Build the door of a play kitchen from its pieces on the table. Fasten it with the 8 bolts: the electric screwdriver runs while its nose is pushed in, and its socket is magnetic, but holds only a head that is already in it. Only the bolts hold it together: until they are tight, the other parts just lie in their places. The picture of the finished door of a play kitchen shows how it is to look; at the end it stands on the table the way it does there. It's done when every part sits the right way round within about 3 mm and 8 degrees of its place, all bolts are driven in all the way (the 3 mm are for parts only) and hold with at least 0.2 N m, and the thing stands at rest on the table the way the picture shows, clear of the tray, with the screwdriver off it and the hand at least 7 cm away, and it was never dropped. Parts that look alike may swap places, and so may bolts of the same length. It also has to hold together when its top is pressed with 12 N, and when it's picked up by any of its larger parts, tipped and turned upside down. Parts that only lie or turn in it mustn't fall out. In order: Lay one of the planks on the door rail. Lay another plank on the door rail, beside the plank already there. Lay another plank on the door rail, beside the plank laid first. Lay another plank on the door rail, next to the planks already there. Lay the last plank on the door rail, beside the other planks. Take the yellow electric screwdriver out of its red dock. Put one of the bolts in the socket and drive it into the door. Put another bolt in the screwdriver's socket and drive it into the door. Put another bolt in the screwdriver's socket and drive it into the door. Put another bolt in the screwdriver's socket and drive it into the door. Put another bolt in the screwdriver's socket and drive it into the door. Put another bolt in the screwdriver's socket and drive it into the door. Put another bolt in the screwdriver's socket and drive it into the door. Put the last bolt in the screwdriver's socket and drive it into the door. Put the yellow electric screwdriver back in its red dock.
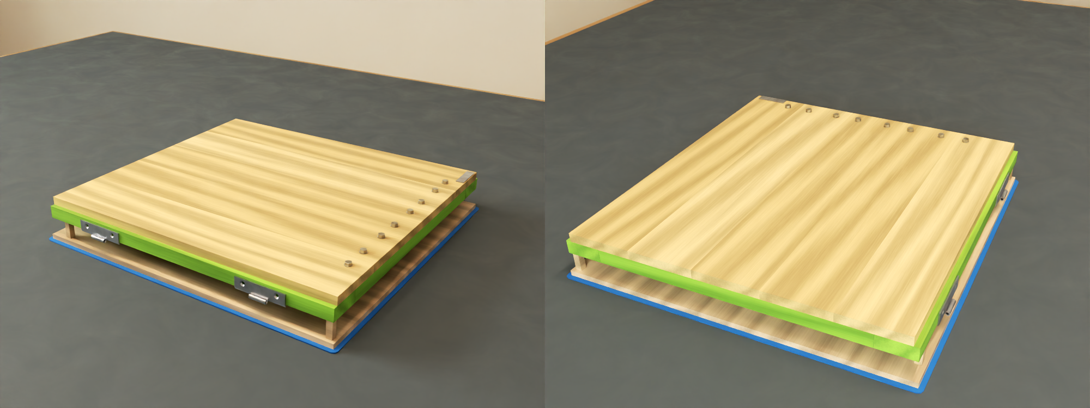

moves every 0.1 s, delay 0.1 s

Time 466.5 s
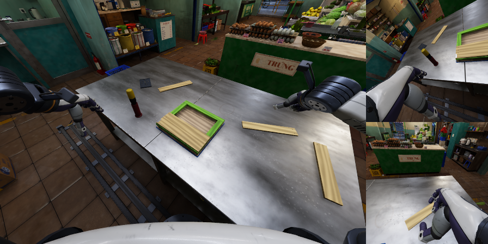C548 R604588353477584549591500542035t515512611i515582612m506543574r490540566l479539560e637560251 L416582324499600500499500400096t515512623i521394624m504394625r487393622l472396602e357553244 E500548

B516521497
B518524497
B521526496
B523530495
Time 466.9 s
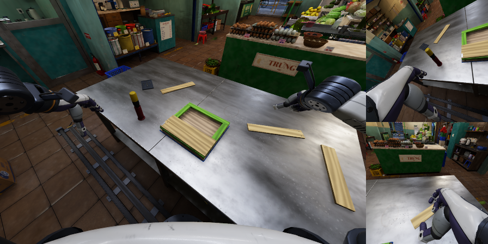C548 R604587353477584549591500542035t515512611i515582612m506543574r490540566l479539560e637560251 L416582324500600500499500400096t515512623i521394624m504394625r487393622l472396602e356553245 E500548

B525533495
B527535495
B529539494
B530541494
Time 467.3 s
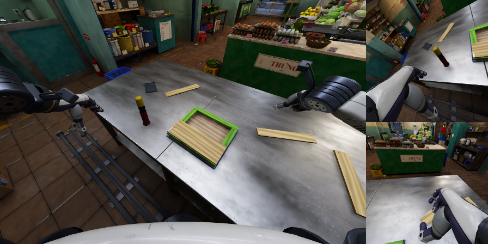C548 R604588353477584549591500542035t515512611i515582612m506543574r490540566l479539560e636560251 L416583324500600500499500400096t515512623i521394624m504394625r487393622l472396602e356553245 E500548

B533544493
B534546493
B535549493
B536551493
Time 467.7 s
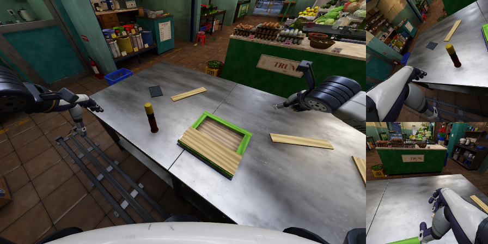C548 R604588353477584549591500542035t515512611i515582612m506543574r490540566l479539560e636560252 L416583324499600500499500400096t515512623i521394624m504394625r487393622l472396602e355553245 E500548

B538554492
B539556491
B539557492
B540558492
